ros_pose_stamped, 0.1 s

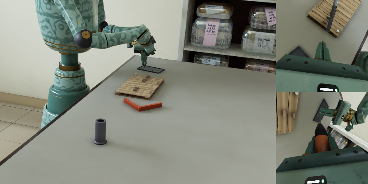R 473 27 179, 6 84 -54, -61 46 64, 37. L 415 139 69, 28 -59 -76, -91 -42 -1, 2. Base. Camera 902 -1881 643, -23 91 -34, 96 27 6
right_pose: {position: {x: 0.4726, y: 0.0266, z: 0.1795}, orientation: {x: -0.271, y: 0.835, z: 0.444, w: 0.181}}
right_gripper: {position: 0.0370}
left_pose: {position: {x: 0.4147, y: 0.1388, z: 0.0694}, orientation: {x: 0.788, y: -0.508, z: 0.296, w: 0.185}}
left_gripper: {position: 0.0016}
base: {forward: 0.0000, left: 0.0000, turn_left: 0.000}

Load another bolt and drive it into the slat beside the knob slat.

right_pose: {position: {x: 0.4717, y: 0.0284, z: 0.1776}, orientation: {x: -0.270, y: 0.835, z: 0.444, w: 0.181}}
right_gripper: {position: 0.0002}
left_pose: {position: {x: 0.4136, y: 0.1255, z: 0.0693}, orientation: {x: 0.789, y: -0.488, z: 0.318, w: 0.196}}
left_gripper: {position: 0.0000}
